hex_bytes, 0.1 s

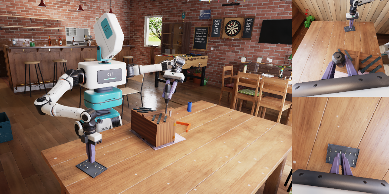R -272 655 937, 0 100 0, 82 0 -57, 9. L 147 372 1236, -33 82 -47, -83 0 56, 34. Base. Camera 1457, 1 30 96, 100 -4 0

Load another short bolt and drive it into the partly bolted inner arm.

8008008367F77F47C8ED67F17FE817800800800CF7800800800
